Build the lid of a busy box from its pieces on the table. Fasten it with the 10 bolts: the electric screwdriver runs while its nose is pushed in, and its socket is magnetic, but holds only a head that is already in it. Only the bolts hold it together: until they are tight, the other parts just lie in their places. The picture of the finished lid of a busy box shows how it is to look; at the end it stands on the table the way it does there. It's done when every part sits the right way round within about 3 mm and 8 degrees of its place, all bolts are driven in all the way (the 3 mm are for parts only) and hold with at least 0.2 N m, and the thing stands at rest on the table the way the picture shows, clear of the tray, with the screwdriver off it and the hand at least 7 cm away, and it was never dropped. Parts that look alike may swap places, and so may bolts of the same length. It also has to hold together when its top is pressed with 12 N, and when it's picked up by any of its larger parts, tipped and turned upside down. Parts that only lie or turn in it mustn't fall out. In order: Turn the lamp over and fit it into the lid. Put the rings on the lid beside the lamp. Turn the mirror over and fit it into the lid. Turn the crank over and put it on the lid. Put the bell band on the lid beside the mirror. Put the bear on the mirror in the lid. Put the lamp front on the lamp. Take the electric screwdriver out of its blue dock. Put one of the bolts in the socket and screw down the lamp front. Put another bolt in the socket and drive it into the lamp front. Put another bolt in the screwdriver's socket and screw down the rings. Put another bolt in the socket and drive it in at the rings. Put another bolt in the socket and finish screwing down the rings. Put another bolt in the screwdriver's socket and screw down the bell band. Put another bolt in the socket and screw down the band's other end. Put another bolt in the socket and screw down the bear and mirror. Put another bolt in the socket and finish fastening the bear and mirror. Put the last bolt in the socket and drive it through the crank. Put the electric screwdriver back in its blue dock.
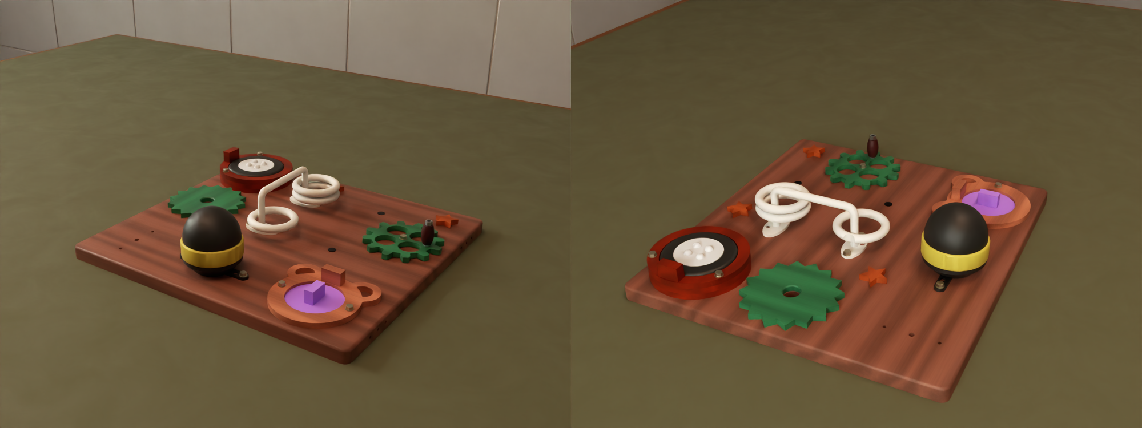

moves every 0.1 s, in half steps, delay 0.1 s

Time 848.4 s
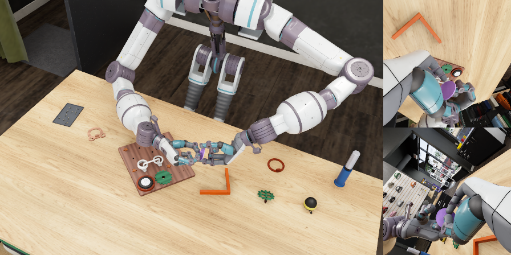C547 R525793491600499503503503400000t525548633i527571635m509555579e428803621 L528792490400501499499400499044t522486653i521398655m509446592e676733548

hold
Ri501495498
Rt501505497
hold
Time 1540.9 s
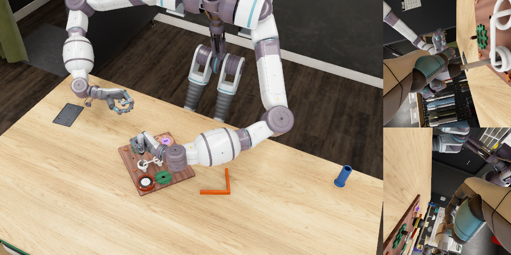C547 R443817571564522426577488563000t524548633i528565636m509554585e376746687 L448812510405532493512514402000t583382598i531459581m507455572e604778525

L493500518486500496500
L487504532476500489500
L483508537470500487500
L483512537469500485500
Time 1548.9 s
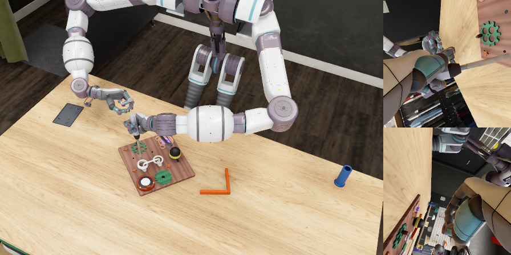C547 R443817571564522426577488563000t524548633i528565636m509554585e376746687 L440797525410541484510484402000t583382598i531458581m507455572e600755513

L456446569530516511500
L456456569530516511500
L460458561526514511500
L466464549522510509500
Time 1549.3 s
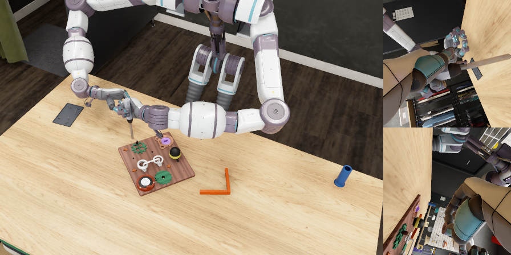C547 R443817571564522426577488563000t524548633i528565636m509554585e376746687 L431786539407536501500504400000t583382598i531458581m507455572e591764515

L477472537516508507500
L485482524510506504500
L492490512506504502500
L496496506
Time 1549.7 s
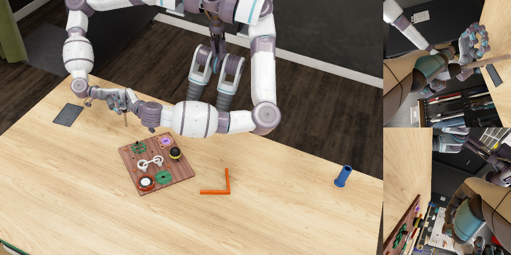C547 R443817571564522426577488563000t524548633i528565636m509554585e376746687 L427781546405531509495514401000t583382598i531458581m507455572e586768517

L500498502
L502498500500500500500
hold
L500500500
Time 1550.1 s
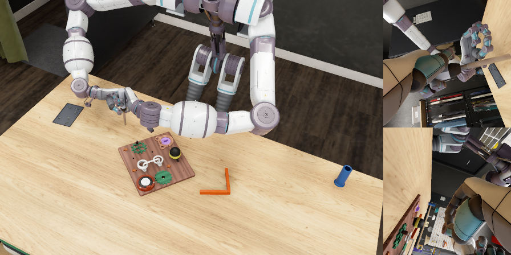C547 R443817571564522426577488563000t524548633i528565636m509554585e376746687 L426781547405531510494515401000t583382598i531458581m507455572e586768517

L500500500
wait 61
L500498502
R500500500500504500500 L500496508
R502500500500510500500 L499492518
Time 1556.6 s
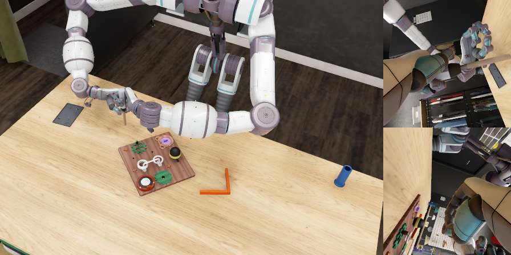C547 R443817570563522426577488562000t524548633i528565636m509554585e376746687 L426781547405530510494515401000t583382598i531458581m507455572e586768517

R502500502500518500500 L501488532498500498500
R502498502500524500500 L500484544
R504498502500530500500 L500484554
R504498502500534500500 L500490558
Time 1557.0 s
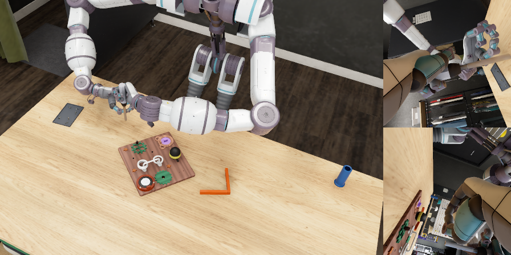C547 R443817570551523417586488550000t524548633i528565636m509554585e376743693 L426778556405531510494514401000t583382598i531458581m507455572e585766516

R502500502500532500500 L500498556e494488494
R502500502500528500500 L500504548
R502500502498520500500 L501504534
R500500500498512500500 L499502520
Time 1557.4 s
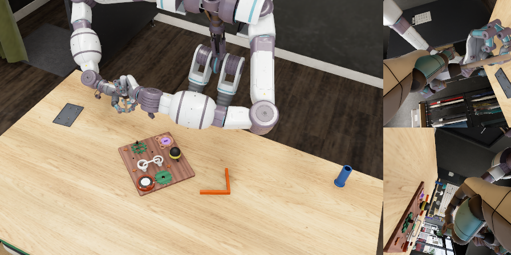C547 R443817570534522409594488532000t524548633i528565636m509554585e377740699 L426778565405531510495514401000t583382598i531458581m507455572e585765516

L500500508
R500500500
hold
hold
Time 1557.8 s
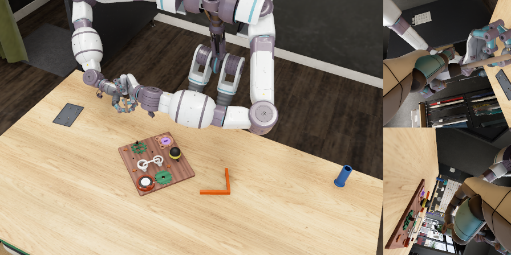C547 R443817570532522408595488530000t524548633i528565636m509554585e377740700 L426779566405531510494514401000t583382598i531458581m507455572e584765516

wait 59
L502498502
L502498506498498498500
L500500510498496498500
L497502516500492498500
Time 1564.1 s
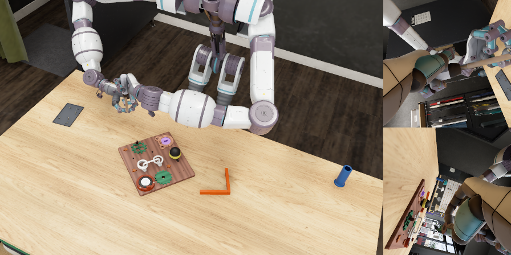C547 R443817570532522408595488530000t524548633i528565636m509554585e377740700 L426778567405531508496513401000t583382598i531458581m507455572e584764515

L499506520502492498500
L501508518500492500500
L502510510
L502508504
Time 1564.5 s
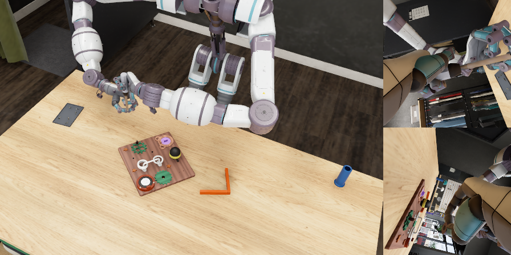C547 R443817570532522408595488530000t524548633i528565636m509554585e377740700 L426780571405531503501513401000t583382598i531458581m507455572e585763515

L500506500
L500502498
hold
hold
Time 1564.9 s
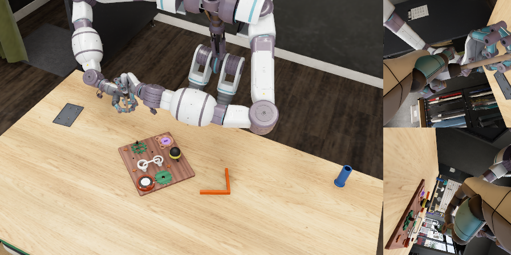C547 R443817570532522408595488530000t524548633i528564635m509554585e377740700 L426781570405531504501513401000t583382598i531458581m507455572e585764515

hold
L502500500
hold
L500500502
hold
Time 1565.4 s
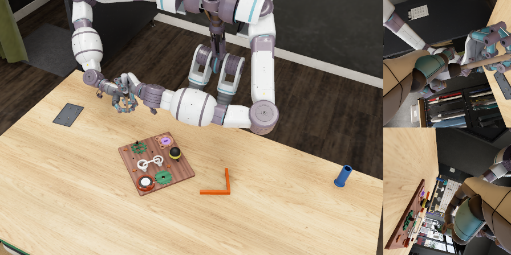C547 R443817570532522408595488530000t524548633i528564635m509554585e377740700 L426781570405531504501514401000t583382598i531458581m507455572e585764515

hold
hold
hold
L500500500
hold
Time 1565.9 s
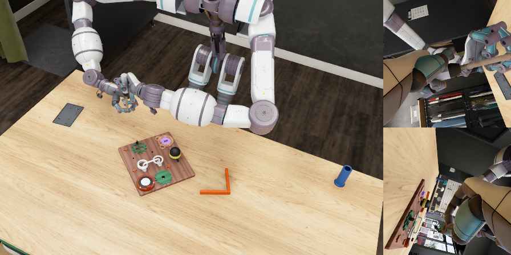C547 R443817570532522408595488530000t524548633i528564635m509554585e377740700 L426781571405531504501513401000t583382598i531458581m507455572e585764515

L500502500
L502504500
hold
hold
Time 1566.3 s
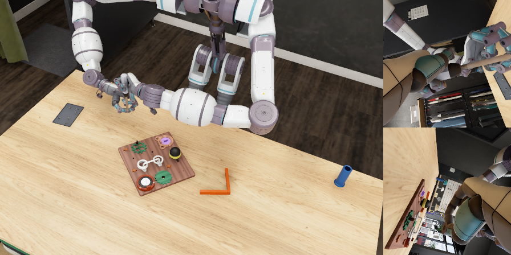C547 R443817570532522408595488530000t524548633i528564635m509554585e377740700 L426782571405531504501513401000t583382598i531458581m507455572e585764515

hold
L500496500
L500492500
L500486500
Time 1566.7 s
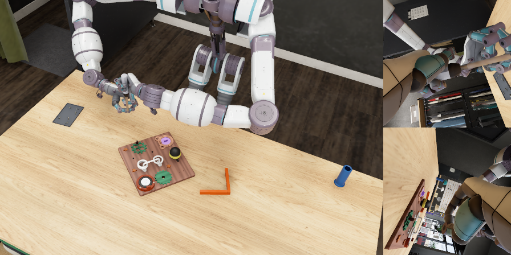C547 R443817570532522408595488530000t524548633i528564635m509554585e377740700 L426781571405531504501513401000t583382598i531458581m507455572e585764515

L500482500
L500476498
L500474498
L498472498
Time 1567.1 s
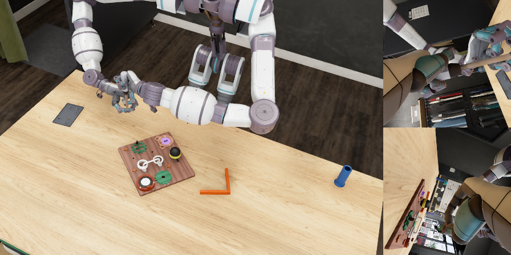C547 R443817570532522408595488530000t524549633i528564635m509554585e377740700 L426777570405531504501513401000t583382598i531458581m507455572e585761514

L498478500
hold
L500496500
hold
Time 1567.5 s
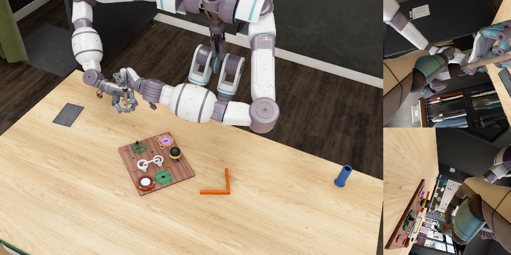C547 R443817570532522408595488530000t524549633i528564635m509554585e377740700 L426774570405531504501514401000t583382598i531458581m507455572e584759513

hold
hold
hold
hold
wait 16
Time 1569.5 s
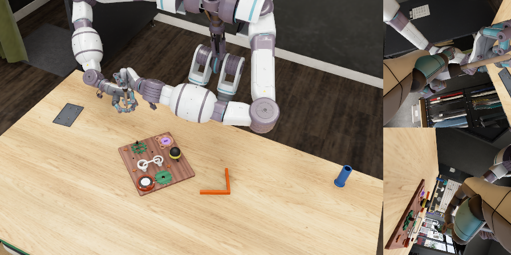C547 R443817570532522408595488530000t524549633i528564635m509554585e377740700 L426774570405531504501513401000t583382598i531458581m507455572e584759513

hold
hold
hold
hold
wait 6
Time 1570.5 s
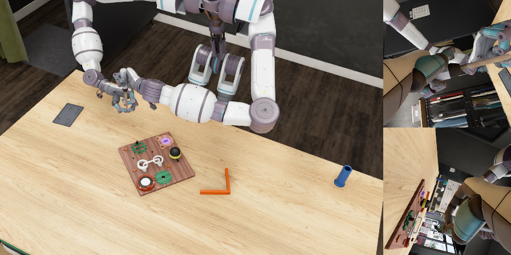C547 R443817570532522408595488530000t524549633i528564635m509554585e377740700 L426774570405531504501513401000t583382598i531458581m507455572e584759513

hold
hold
hold
hold
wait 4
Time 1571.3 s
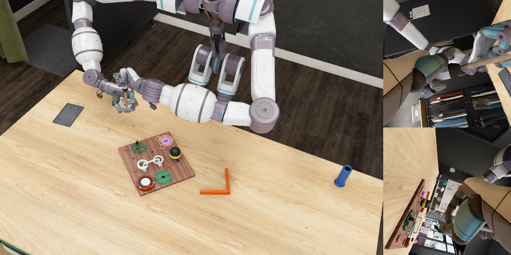C547 R443817570532522408595488530000t524549633i528564635m509554585e377740700 L426774570405531504501513401000t583382598i531458581m507455572e584759513

hold
hold
hold
hold
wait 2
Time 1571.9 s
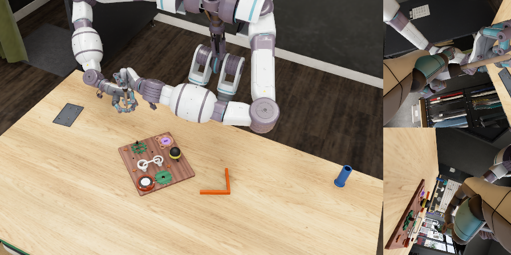C547 R443817570532522408595488530000t524549633i528564635m509554585e377740700 L426774570405531504501513401000t583382598i531458581m507455572e584759513

hold
hold
hold
hold
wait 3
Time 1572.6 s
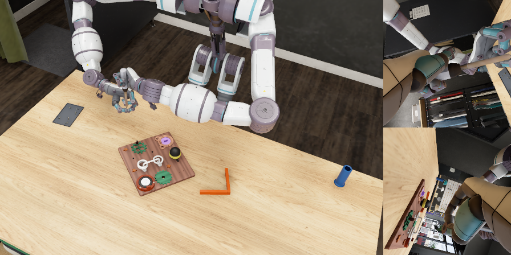C547 R443817570532522408595488530000t524549633i528564635m509554585e377740700 L426774570405531504501513401000t583382598i531458581m507455572e584759513

hold
hold
hold
hold
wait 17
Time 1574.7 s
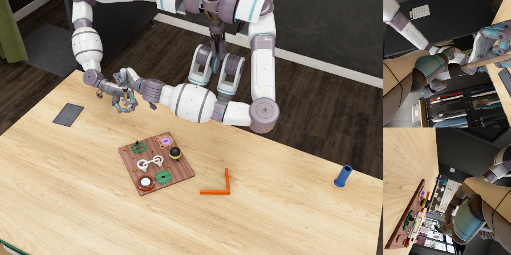C547 R443817570532522408595488530000t524549633i528564635m509554585e377740700 L426774570405531504501513401000t583382598i531458581m507455572e584759513

hold
hold
hold
hold
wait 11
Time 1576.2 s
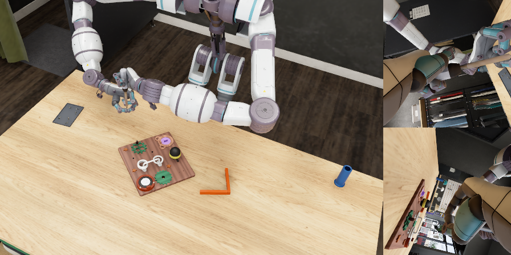C547 R443817570532522408595488530000t524549633i528564635m509554585e377740700 L426774570405531504501513401000t583382598i531458581m507455572e584759513

hold
hold
hold
hold
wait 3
